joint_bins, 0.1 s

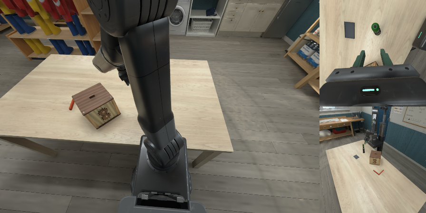R joints -46 17 107 -17 57 -55, 393 179 271, 17 -17 -97, -93 -35 -10, 46. Torso joints 470. Base. Camera -96 6 742, 59 4 -80, 7 -100 0

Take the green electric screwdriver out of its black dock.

143 128 126 142 129 111 107 128 128 128 128
